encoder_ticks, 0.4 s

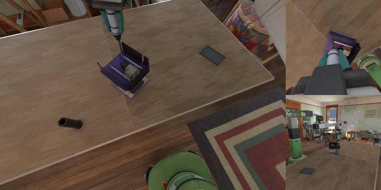R joints 26 92 -85 95 93 -95 99, 888 142 290, -1 1 -100, -50 -87 0, 36. Torso joints 424. Base. Head -20 68. Camera 495 176 559, 34 -13 -93, -34 -94 0
2347,3097,1086,3134,3107,966,3179,36,424,0,0,2048,1820,2827

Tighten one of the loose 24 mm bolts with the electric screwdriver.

2347,3093,1082,3136,3102,968,3179,0,424,0,0,2048,1818,2827
